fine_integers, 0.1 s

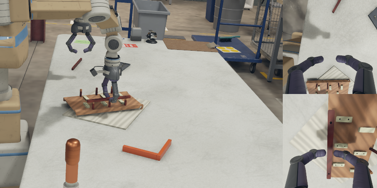R 427 -91 56, 0 0 -100, -20 98 0, 17, tips 0 -17 129, 0 16 129. L 371 293 131, 0 0 -100, 98 21 1, 29, tips 0 23 130, 0 -23 130. Base. Camera 27 -1711 739, 29 89 -36, 96 -27 9
42705,-9095,5642,-3169,31251,-21,1716,0,-1732,12934,0,1644,12939,37102,29292,13108,19678,24449,64,2934,0,2297,12966,0,-2297,13043,0,0,0

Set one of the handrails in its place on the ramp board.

42710,-9097,5642,-3166,31254,-25,752,0,-1373,12782,0,1054,12747,37100,29285,13109,19680,24449,64,2936,0,2306,12967,0,-2243,13035,1,11,0
